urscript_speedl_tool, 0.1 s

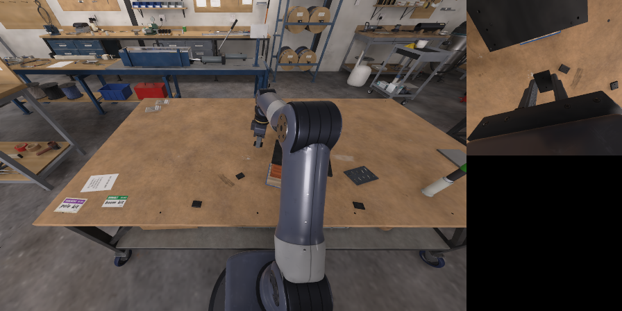R 125 496 575, -1 100 -1, -28 -1 -96, 31. Base. Head 0 45. Camera 698, 0 71 70, 100 0 0

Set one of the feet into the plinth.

speedl(in_tool([0.128, -0.142, -0.101, -0.05, 0.00, 0.06]), a=5)
rq_move(255)
set_base([0.000, 0.000, 0.00])
set_head([0.00, 0.00])
